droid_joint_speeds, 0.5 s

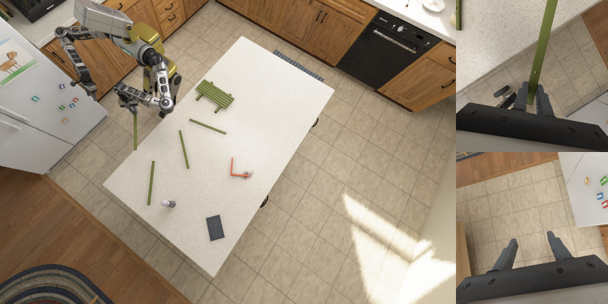R joints 88 48 -100 118 59 -73 76, 462 -168 93, 41 1 -91, 1 -100 0, 60. L joints 75 53 -71 129 74 -108 116, 373 219 156, 18 18 -97, 71 -71 0, 17. Torso joints 353. Base. Camera 544 1103 1364, -26 -15 -95, -59 80 4

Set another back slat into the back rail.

[-0.01, -0.14, 0.03, -0.08, 0.01, 0.00, -0.04, 0.45, -0.03, 0.15, 0.04, 0.10, 0.03, 0.00, 0.06, 1.00, 0.000, 0.001, 0.000, 0.228]
